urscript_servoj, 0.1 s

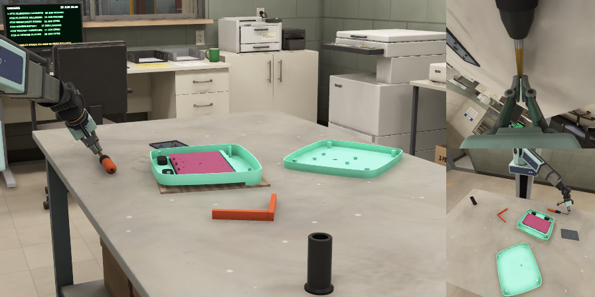R joints -59 72 99 99 -18 -34 -24, 475 635 30, 46 45 -76, -87 5 -49, 2. Torso joints 675. Base. Camera 56 -1239 473, 40 89 -23, 91 -41 -1
servoj([-1.0340, 1.2584, 0.099, 0.099, -0.3122, -0.5930, -0.4219])
rq_move(250)
set_torso([0.675])
set_base([0.000, 0.000, 0.0000])

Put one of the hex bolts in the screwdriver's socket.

servoj([-1.0539, 1.2519, 0.099, 0.099, -0.4330, -0.6025, -0.3507])
rq_move(255)
set_base([0.000, 0.000, 0.0004])
